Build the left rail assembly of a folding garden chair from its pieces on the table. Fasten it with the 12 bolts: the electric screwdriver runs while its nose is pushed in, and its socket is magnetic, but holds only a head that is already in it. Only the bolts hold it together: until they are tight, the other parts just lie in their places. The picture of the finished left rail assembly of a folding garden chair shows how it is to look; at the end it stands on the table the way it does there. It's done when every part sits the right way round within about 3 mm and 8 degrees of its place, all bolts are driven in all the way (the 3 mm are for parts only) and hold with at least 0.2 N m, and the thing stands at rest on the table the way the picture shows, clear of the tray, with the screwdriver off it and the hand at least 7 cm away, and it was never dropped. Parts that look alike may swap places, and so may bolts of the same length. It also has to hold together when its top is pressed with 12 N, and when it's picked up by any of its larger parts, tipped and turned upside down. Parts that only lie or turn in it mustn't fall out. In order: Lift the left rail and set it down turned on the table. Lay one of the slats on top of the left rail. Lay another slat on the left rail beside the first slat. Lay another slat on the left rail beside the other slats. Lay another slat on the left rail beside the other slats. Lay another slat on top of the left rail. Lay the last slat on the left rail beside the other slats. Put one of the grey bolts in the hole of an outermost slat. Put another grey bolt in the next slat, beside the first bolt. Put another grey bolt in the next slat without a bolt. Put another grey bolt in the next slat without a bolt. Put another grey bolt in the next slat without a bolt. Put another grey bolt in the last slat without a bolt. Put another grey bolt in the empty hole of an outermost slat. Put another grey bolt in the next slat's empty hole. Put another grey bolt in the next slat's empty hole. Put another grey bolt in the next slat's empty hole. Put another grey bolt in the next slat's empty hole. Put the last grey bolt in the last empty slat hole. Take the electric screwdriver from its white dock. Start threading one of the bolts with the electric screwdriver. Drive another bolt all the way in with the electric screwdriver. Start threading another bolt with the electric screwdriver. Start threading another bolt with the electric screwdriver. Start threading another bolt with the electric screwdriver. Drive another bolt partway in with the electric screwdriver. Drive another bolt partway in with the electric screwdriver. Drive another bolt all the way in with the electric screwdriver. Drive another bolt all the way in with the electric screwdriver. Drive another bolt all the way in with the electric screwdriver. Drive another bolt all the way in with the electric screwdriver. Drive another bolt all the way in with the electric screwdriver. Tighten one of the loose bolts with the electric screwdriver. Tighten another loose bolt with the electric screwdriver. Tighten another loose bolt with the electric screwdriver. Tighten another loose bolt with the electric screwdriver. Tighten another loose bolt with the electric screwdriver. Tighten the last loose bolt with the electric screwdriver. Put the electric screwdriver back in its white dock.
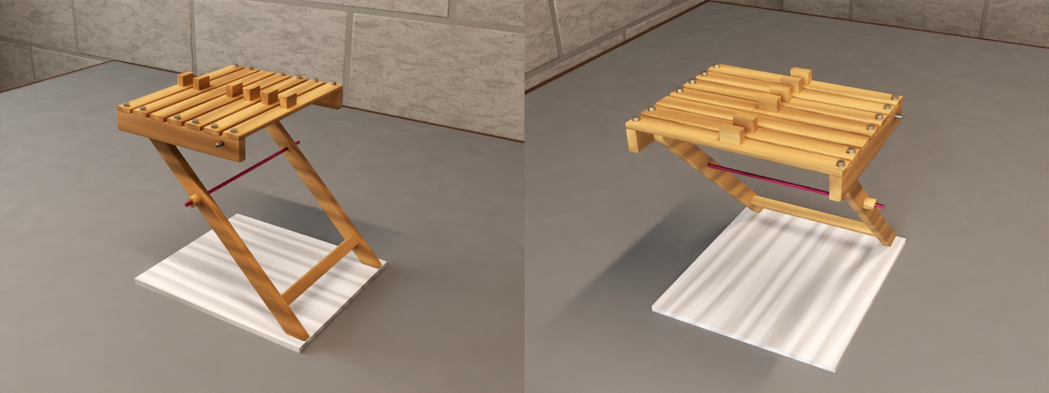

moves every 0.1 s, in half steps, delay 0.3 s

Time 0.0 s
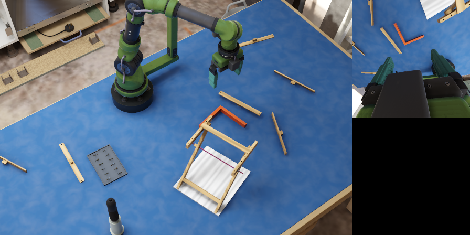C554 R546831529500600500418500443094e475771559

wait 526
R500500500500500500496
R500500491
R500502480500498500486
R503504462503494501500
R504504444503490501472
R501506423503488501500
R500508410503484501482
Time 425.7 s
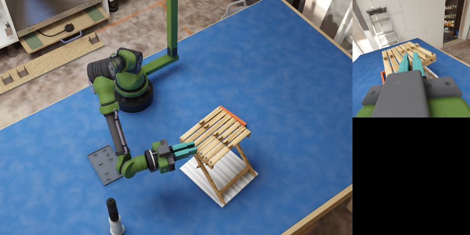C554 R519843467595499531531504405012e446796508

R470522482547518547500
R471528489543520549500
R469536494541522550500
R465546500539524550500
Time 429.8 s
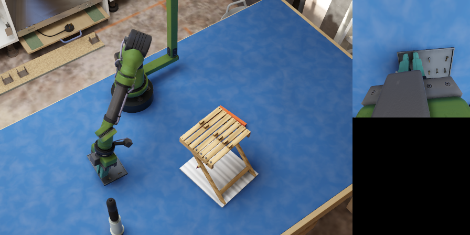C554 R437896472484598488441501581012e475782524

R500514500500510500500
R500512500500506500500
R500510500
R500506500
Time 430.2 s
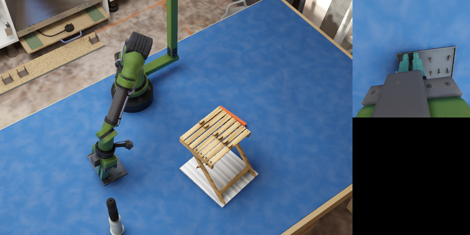C554 R437898472484598489445501584012e475783523

hold
R500502500500500500488
hold
hold
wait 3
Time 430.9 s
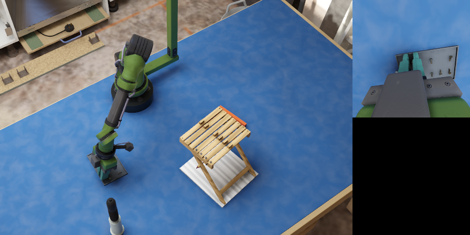C554 R437899472484598489447501585012e476785521

hold
hold
hold
hold
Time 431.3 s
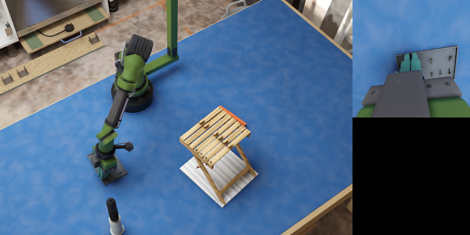C554 R437899472484598489447501585006e476785521

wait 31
R500500500
R501490502
R503476501500502500500
R508454499501508497500
R515444500503518492500
R532454503505536482500
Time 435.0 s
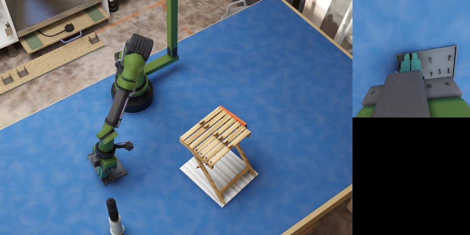C554 R437898473484598489447501585006e476784522

R547472508507552475500
R553482507510560472500
R553482507511560471500
R554484509517560473500
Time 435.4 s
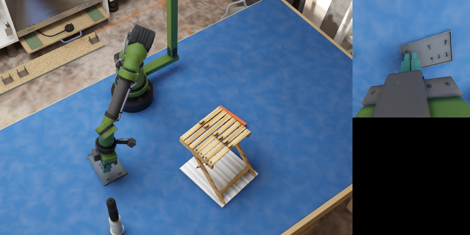C554 R443888473491599494464502593006e477781528

R555484511519560474500
R556486513523560477500
R556486513524560479500
R554486514528558479500e516512487
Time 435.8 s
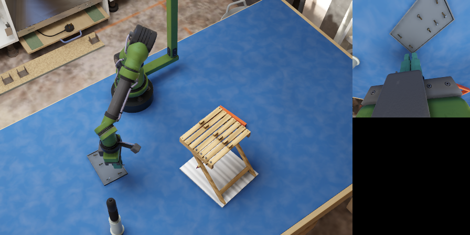C554 R454885475511599504509495599006e478781528

R551484513531556480500
R549480513533556481500
R549474513535554480500
R548466510537552480500
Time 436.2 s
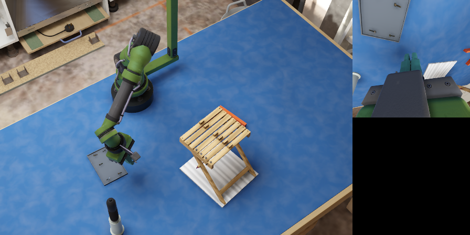C554 R466881478530594514548473583006e481783526

R549460507540552481500
R549450507541550480500
R548442505543548479500
R545436502545544478500
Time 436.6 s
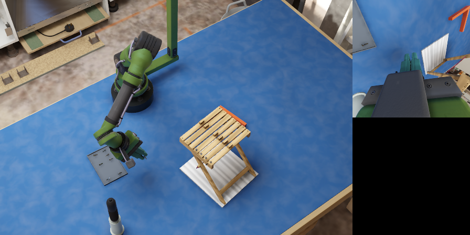C554 R476875480550584522569446548006e482784524

R543432503547542477500
R542426501549540477500
R543424499551536478500
R542426497556532478500
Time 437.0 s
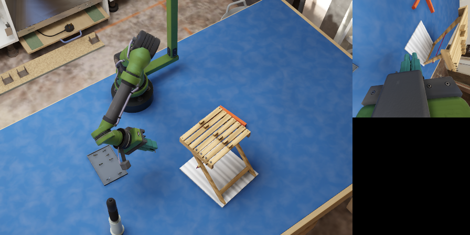C554 R486862481570567525569427502006e480784524

R541430495558528479500
R540440491560524483500e488500497
R540450491563520484500e480498494
R540460491563516485500e477502488
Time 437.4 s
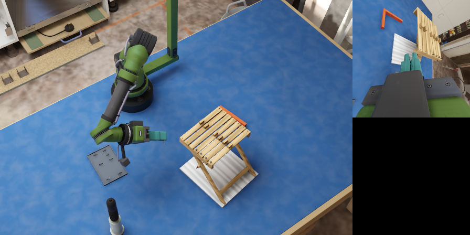C554 R495846481586544527551426456006e478783525

R539472490565512489500e480506485
R541488489566508491500
R539500490567506493500e500522470
R537516490560504493500
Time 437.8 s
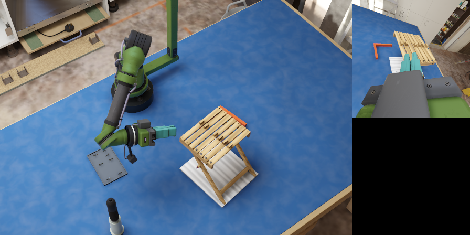C554 R504836479593521530536451421006e475783524

R531528491550502495500
R519532494530500498500
R506526498
R500514500
